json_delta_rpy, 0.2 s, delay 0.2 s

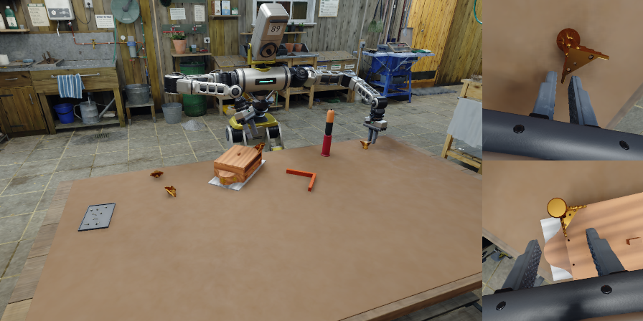R 375 -158 912, 28 29 -91, 75 -66 2, 56. L 366 524 796, 0 0 -100, -98 -20 0, 16. Base. Camera 1609 -569 1407, -86 25 -44, 28 96 0

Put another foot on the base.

{"left": {"grip": 0.17}}
